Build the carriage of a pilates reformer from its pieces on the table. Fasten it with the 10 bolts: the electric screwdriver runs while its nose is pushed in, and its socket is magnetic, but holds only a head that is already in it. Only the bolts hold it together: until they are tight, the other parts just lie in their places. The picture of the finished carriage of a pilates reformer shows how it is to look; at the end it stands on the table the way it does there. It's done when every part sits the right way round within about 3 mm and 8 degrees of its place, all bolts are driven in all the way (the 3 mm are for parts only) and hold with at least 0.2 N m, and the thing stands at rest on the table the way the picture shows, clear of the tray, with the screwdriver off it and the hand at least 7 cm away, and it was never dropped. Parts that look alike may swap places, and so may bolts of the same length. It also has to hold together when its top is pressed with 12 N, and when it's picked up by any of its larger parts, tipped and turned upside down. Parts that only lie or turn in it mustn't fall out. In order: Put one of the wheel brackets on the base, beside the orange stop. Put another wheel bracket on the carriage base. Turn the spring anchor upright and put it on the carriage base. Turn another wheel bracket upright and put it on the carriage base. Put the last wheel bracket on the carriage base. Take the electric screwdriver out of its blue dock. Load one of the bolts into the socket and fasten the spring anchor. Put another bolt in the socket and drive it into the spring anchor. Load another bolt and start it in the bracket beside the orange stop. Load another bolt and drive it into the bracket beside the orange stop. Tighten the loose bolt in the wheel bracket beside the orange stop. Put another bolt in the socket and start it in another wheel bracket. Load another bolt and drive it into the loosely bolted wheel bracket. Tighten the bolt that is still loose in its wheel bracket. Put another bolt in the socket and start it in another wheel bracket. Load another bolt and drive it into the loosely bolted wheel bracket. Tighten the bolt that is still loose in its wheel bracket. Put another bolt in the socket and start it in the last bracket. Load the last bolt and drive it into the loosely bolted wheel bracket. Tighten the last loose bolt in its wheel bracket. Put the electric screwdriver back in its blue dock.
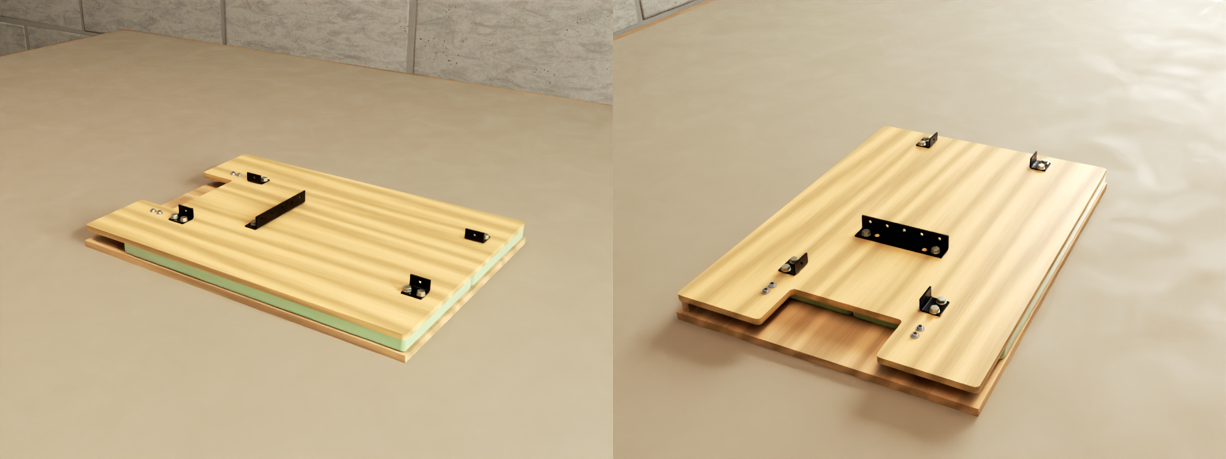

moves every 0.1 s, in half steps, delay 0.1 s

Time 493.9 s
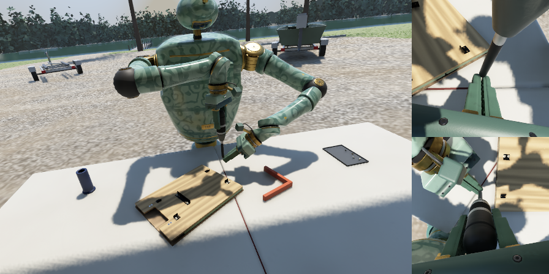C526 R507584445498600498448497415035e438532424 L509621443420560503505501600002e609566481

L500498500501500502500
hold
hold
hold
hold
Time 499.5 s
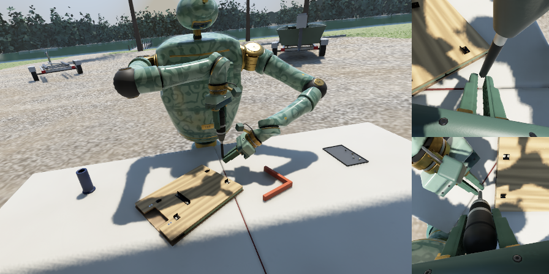C526 R507585445498600498448497415035e438532424 L509621443420559504505501600010e609566481

R499490498
R497486495 L500502500
R490486483 L496502493
R481488469 L489500486
R473492451 L479498469
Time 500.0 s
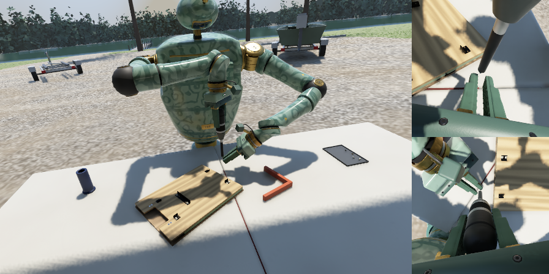C526 R506582443498600498448497415035e437531424 L509622442419559504505501600010e608567480

R465498435 L472496454
R460502426e453520500 L464496437499500498500
R456502424 L458496427
R454502425 L456496426
R454502425 L453498430
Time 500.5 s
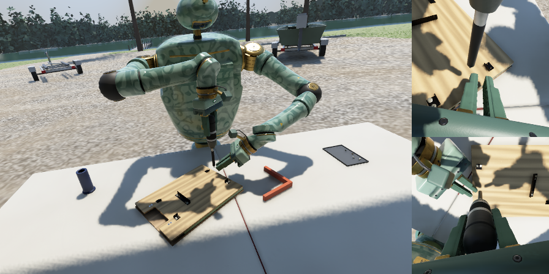C526 R496582425498600498448498415035e425534424 L500621428420560504506501600010e598568470

R455502422 L459504440
R457502421 L470512450
R458502423e481520504 L482518466
R458502423 L490520483
R458502423 L497518495
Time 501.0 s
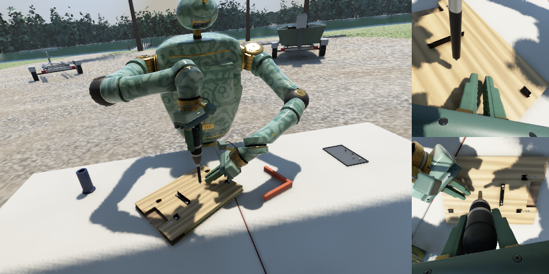C526 R484584404498600498448498415035e417538425 L490624413420560504506501600010e583571461

R459500424 L502514499
R458502427 L503508501
R460504431 L501506502
R469506444
R479508461
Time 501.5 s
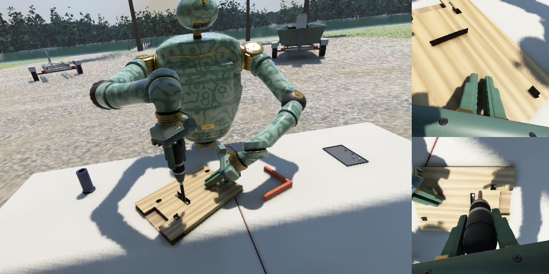C526 R472585383498600499448498415035e416541426 L490626412420559504505501600010e581572461

R490508480
R498506492
hold
L501506502501500497500
hold
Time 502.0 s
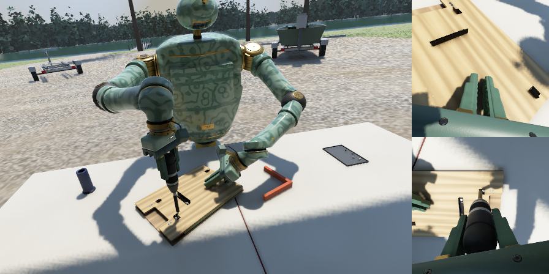C526 R469588378498600498448497415035e418542426 L490626412419559503505501600010e581572461

R500496500
hold
hold
hold
hold
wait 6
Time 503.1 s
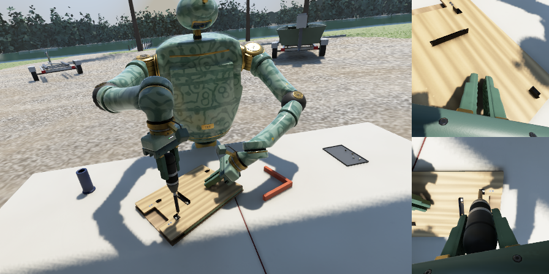C526 R469588377498600498448497415035e418542426 L490626412420559504505501600010e581572461

hold
hold
hold
hold
hold
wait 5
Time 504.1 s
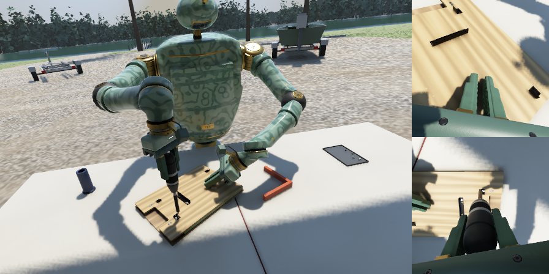C526 R469588377498600498448497415035e418542426 L490626412420559504505501600010e581572461

R499500503
R499504503
R499508503
R499510503
R499510503
R499506503
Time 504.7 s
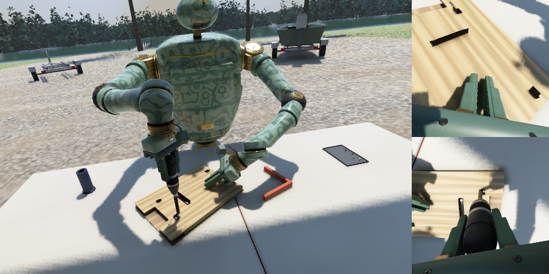C526 R469590378498600498448497415035e417544426 L490626412420559503505501600010e581572461

R499504503
R501502502
R501502502
R501502502
hold
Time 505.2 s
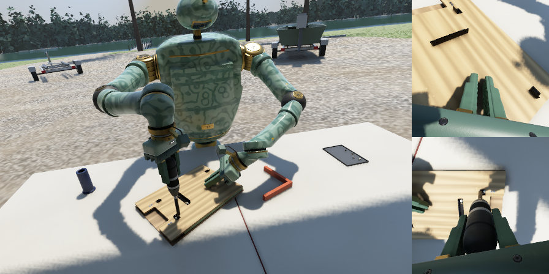C526 R469592378498600498448497415035e417545426 L490626412420559503505501600010e581572461

R500502500
hold
hold
hold
R500502500
hold
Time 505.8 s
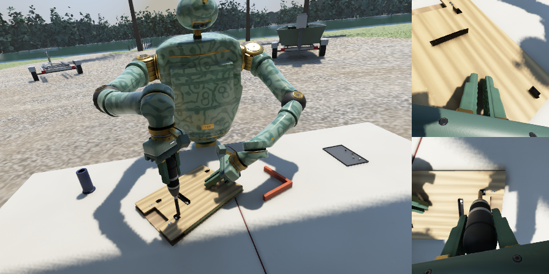C526 R469592378498600498448497415035e417545426 L490626412420559503505501600010e581572461

hold
hold
hold
hold
hold
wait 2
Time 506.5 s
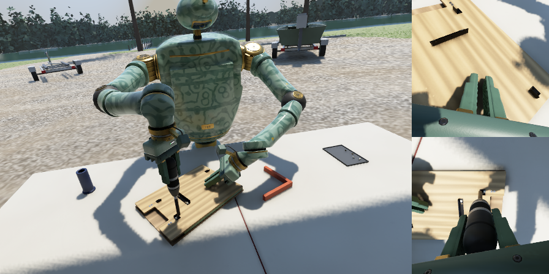C526 R469592378498600498448497415035e417545426 L490626412420559503505501600010e581572461

hold
R500500500
hold
R500500500
R499498498
hold
R500500500
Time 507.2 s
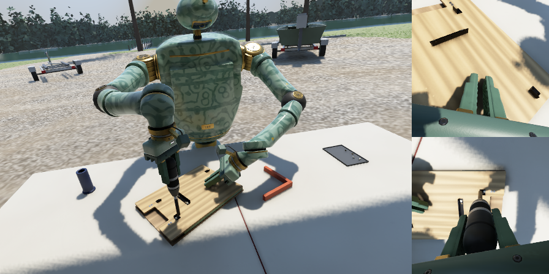C526 R469592378498600498448498415035e417545426 L490626412420559503505501600010e581572461

hold
R501498502
hold
R500498500
hold
hold
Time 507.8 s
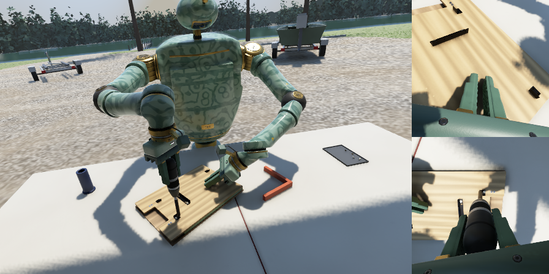C526 R469593378498600498448497415035e417545426 L490626412420559503505501600010e581572461

hold
hold
hold
hold
hold
hold
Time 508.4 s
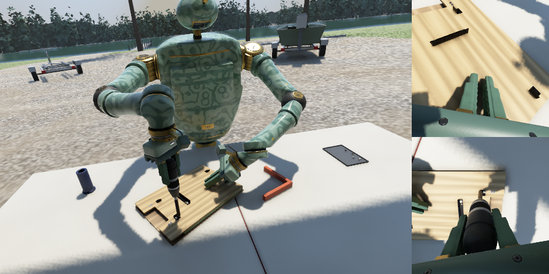C526 R469593378498600498448497415035e417545426 L490626412420559503505501600010e581572461

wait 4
R500500500
R500502500
R500502500
R498504501
R498506501
R500508500
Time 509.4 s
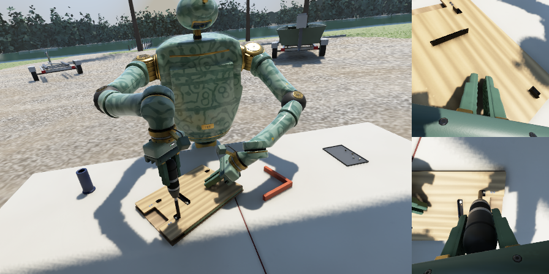C526 R469593378498600498448497415035e417545426 L490626412420559503505501600010e581572461

hold
hold
R498506501
hold
hold
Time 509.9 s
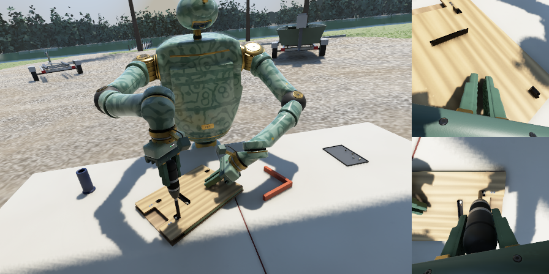C526 R469594378498600498448497415035e418546426 L490626412420559503505501600010e581572461

hold
hold
hold
R500506500
hold
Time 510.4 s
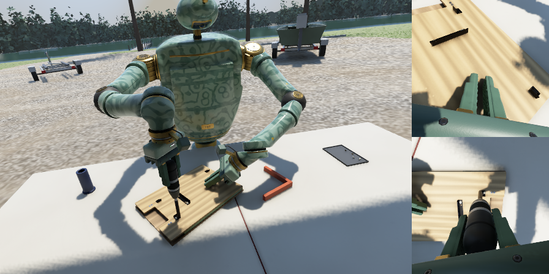C526 R469594378498600498448497415035e417546426 L490626412420559503505501600010e581572461

R499506503
hold
hold
hold
hold
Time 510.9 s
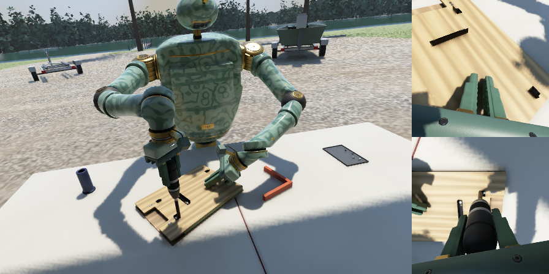C526 R469594378498600497448497415035e417546426 L490626412420559503505501600010e581572461

R500506500
hold
hold
hold
hold
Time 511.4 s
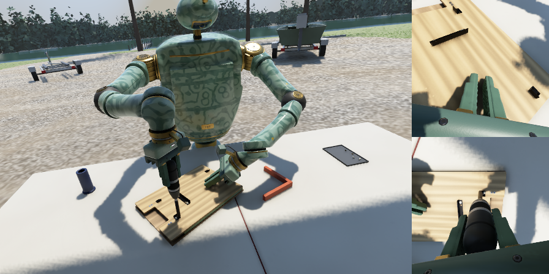C526 R469594378498600498448497415035e417546426 L490626412420559503505501600010e581572461

hold
hold
hold
hold
hold
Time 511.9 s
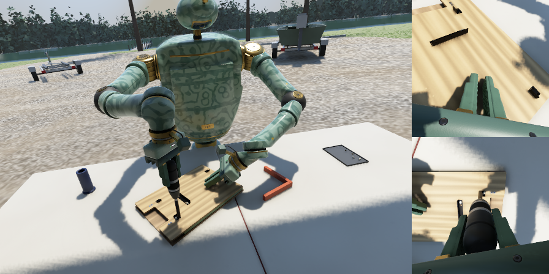C526 R469594378498600498448497415035e417546426 L490626412420559503505501600010e581572461

hold
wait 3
R499506503
R499508503
hold
R500508500
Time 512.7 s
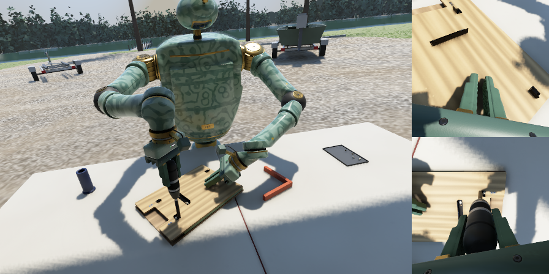C526 R469594378498600497448497415035e417546426 L490626412420560503505501600010e581572461

hold
hold
R500508500
hold
R498508501
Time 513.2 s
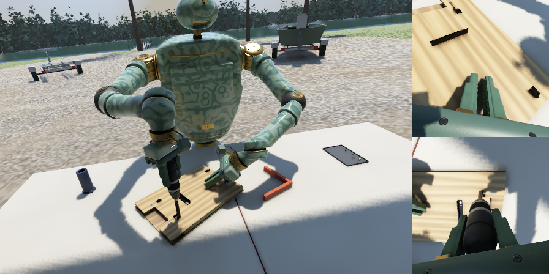C526 R469594378498600498448497415035e418546426 L490626412420560503505501600010e581572461

R498508501
hold
hold
hold
hold
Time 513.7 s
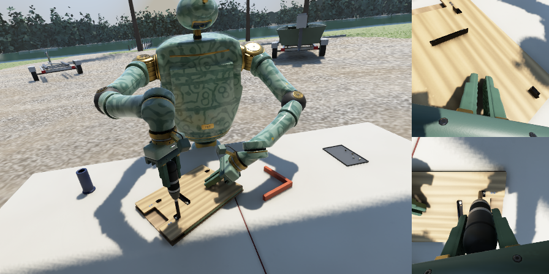C526 R469595378498600498448497415035e417546426 L490626412420559503505501600010e581572461

hold
hold
hold
hold
hold
hold
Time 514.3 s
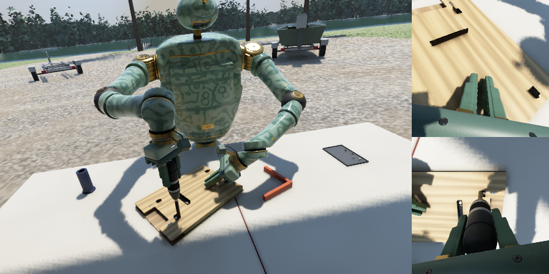C526 R469595378498600498448497415035e417546426 L490626412420560503505501600010e581572461

hold
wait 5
R500504500
R500500500
R500496500
R498488501
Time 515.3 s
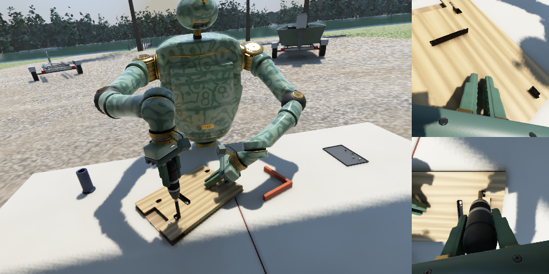C526 R469594378498600498448497415035e418546426 L490626412420559503505501600010e581572461

R497478499
R497468499
R496472498
R496478493
R495486491
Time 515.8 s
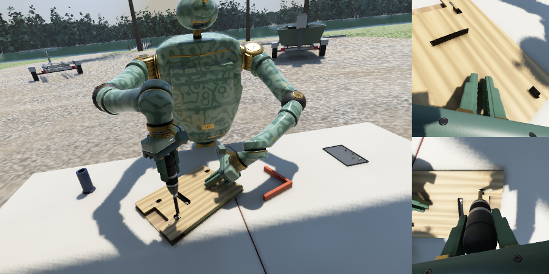C526 R468589378498600498448497415035e417543426 L490626412420560503505501600010e581572461

R496492493
hold
hold
R500498500
hold
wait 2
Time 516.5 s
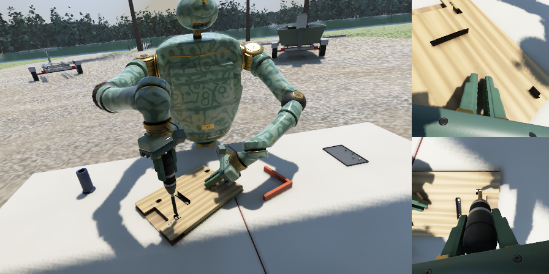C526 R467588376498600498448497415035e418542426 L490626412420559503505501600010e581572461

hold
hold
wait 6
R498498501
R498502501
R499506503
